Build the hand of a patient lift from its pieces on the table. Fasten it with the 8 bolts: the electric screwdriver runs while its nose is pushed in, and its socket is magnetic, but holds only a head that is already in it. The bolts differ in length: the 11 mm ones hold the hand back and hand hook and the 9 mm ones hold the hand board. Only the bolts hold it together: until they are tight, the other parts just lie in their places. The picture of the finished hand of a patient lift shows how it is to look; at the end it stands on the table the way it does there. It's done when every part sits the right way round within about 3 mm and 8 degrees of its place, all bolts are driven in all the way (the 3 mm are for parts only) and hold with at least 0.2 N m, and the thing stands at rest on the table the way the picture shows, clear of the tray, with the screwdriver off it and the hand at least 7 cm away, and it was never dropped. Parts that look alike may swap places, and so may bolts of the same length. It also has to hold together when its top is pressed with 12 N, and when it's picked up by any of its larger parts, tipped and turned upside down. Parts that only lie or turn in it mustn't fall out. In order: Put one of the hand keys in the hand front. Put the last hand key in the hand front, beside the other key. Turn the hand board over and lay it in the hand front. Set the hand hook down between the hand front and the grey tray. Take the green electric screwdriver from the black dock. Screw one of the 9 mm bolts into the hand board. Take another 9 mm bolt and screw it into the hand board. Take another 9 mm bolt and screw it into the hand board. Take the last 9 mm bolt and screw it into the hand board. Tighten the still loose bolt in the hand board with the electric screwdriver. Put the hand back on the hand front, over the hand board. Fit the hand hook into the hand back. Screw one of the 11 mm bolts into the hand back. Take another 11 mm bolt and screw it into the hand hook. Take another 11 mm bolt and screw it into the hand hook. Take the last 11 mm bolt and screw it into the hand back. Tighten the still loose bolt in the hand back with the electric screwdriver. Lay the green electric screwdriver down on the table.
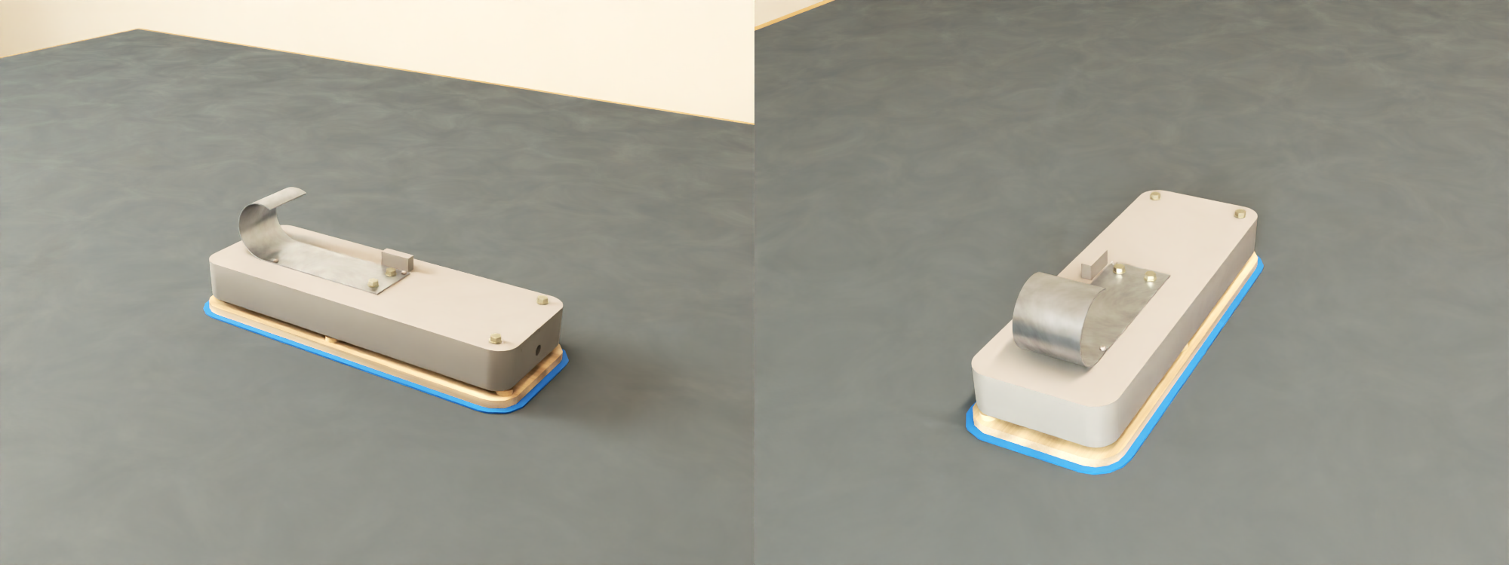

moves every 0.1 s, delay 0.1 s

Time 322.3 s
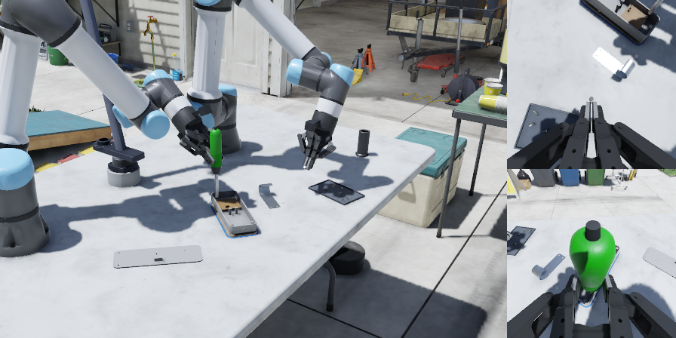C523 R479648614561561450437499422032 L545663640466587465417491556002

L482501487484497509500
L483502487484496508500
L484504487483495507500
L484505488483494507500
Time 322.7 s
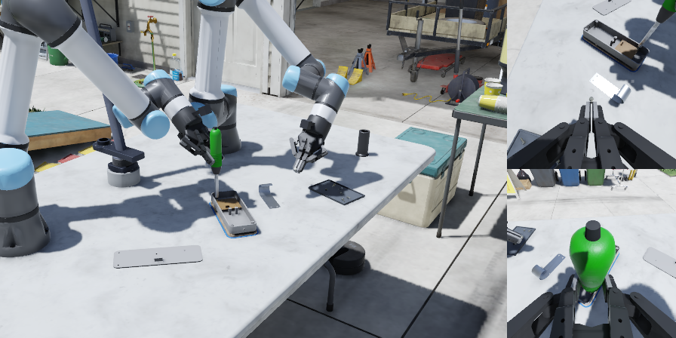C523 R479648614561561450437499422032 L537663634459572444416493553002

L484507489483494506500
L486506490485494505500
L487505491487495505500
L490503493490496503500
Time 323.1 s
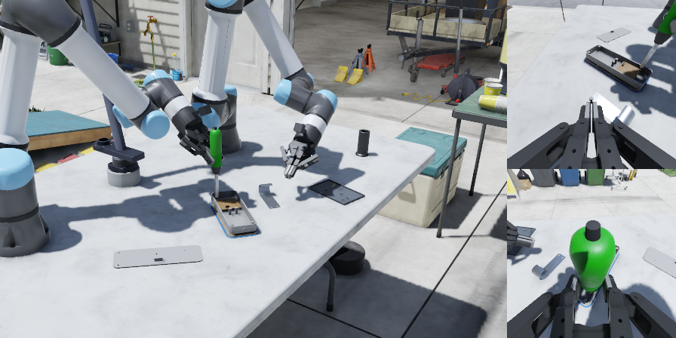C523 R479648614561561450437499422032 L531665629459553426412498547002

L494503495493497502500
L497502498496499502500
hold
L499500500500500500500
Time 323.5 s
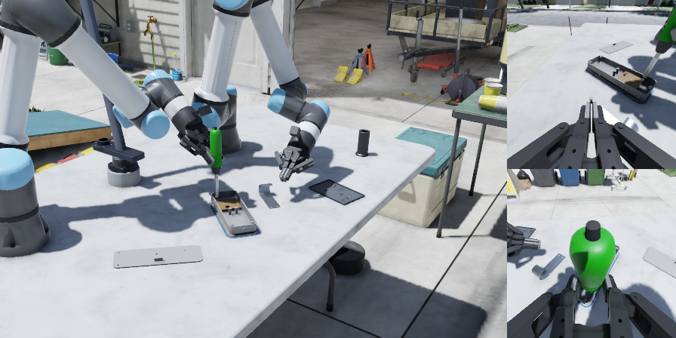C523 R479648614561561450437499422032 L528667626461543419410500544002

hold
hold
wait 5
R501498501
R503494501
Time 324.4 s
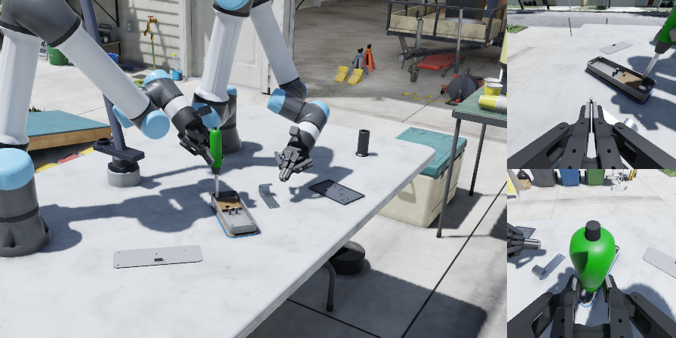C523 R479648614561561450437499422032 L528667626461543419410500544002

R508491502
R515487503500501500500
R523484505
R530482507
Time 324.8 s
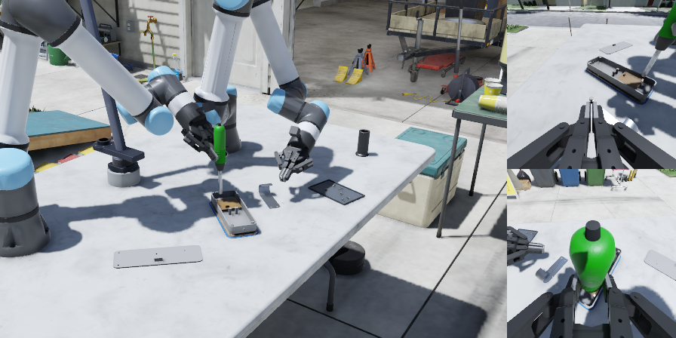C523 R482645615561561449436499423032 L528667626461543419410500544002

R535481508500501499500
R537480508
R538479508500501499500
R539480508
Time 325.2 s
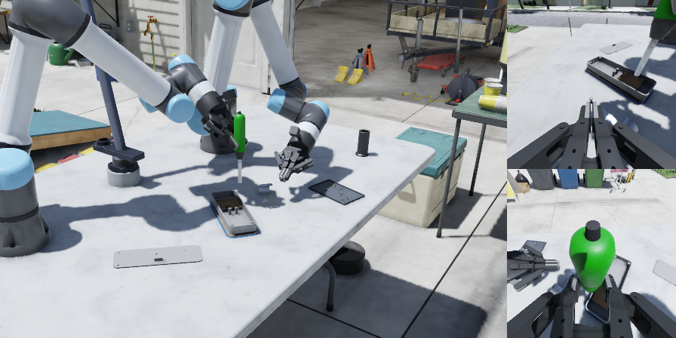C523 R497637618560561448435499424032 L528667626461543419410500544002

R540482508
R538486508501501499500
R535491508
R529496506
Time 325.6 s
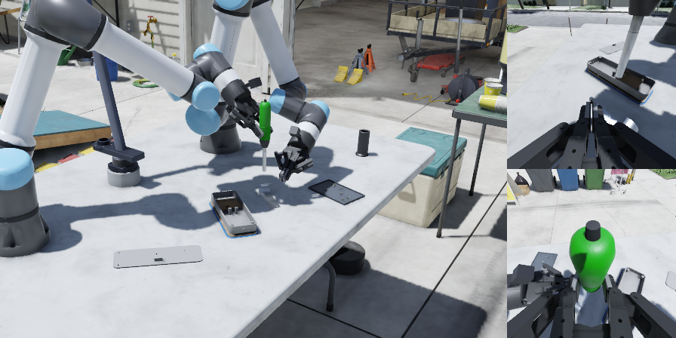C523 R514630622559561447433499426032 L528667626461543419410500544002

R522500504
R515503503
R508504502
R503501501
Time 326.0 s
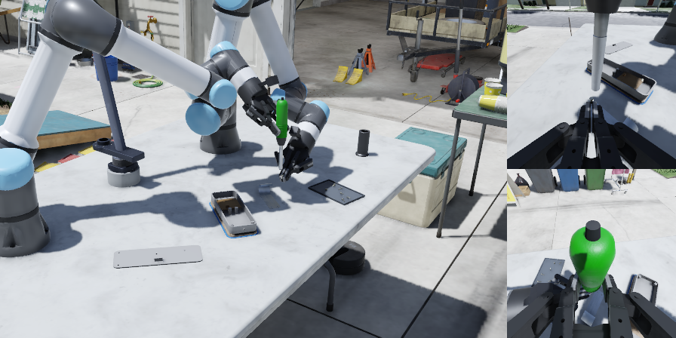C523 R524630624559561447433500426032 L528667626461543419410500544002

hold
hold
R500500500
hold
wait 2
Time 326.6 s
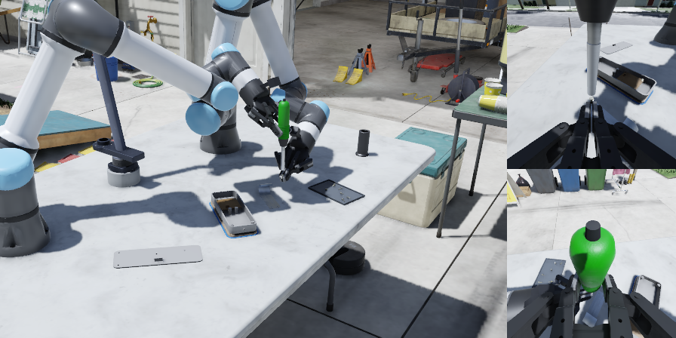C523 R525630624559561447433500425032 L528667626461543419410500544002

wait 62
R500501500
R499502500
R499503499
R500504500
R500505500
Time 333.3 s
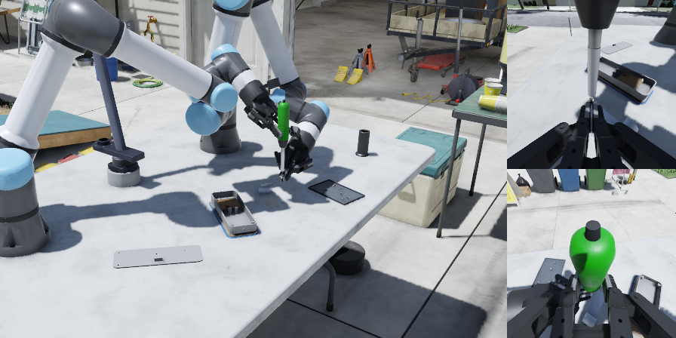C523 R525631624559561447433500425032 L528667626461543419410500544002

R500504500
R500503500
R500503500
R499502500
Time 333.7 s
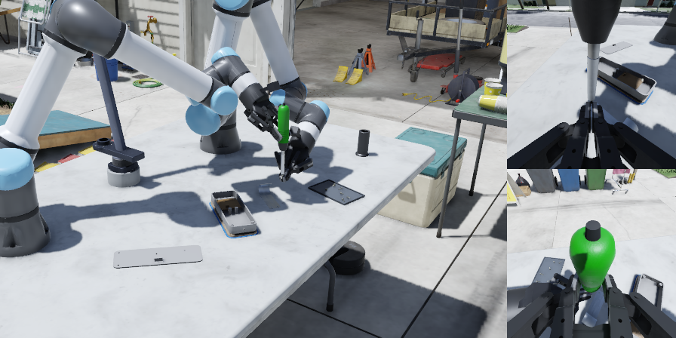C523 R525633624559561447433500425032 L528667626461543419410500544002

R499501500
R500501500
hold
R500501500
hold
